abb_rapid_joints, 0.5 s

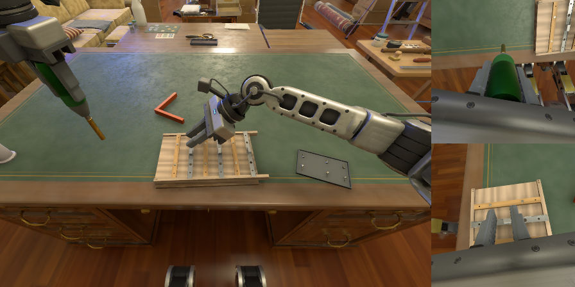R joints 64 26 -74 93 -84 55 -44, 436 64 104, -7 74 -67, 99 12 4, 23. L joints 109 60 -91 104 -77 103 27, 417 286 262, 0 0 -100, -31 -95 0, 38. Torso joints 355. Base. Head 0 50. Camera 117 0 463, 64 0 -77, 0 -100 0
T_ROB_R: MoveAbsJ [63.6,26.1,-74.0,92.6,-84.0,55.4,-44.1], vmax, fine, tool0;
T_ROB_R: g_MoveTo 23.3;
T_ROB_L: MoveAbsJ [109.5,60.4,-91.2,104.2,-76.8,102.6,27.0], vmax, fine, tool0;
T_ROB_L: g_MoveTo 37.5;
Set_torso [354.5];
Set_base [0.0,0.0,0.0];
Set_head [-0.1,50.0];

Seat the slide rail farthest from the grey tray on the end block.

T_ROB_R: MoveAbsJ [69.6,20.2,-75.9,86.1,-82.1,67.0,-59.0], vmax, fine, tool0;
T_ROB_L: MoveAbsJ [109.6,60.3,-91.1,104.1,-76.7,102.8,27.0], vmax, fine, tool0;
T_ROB_L: g_MoveTo 0.0;
Set_head [0.0,50.0];
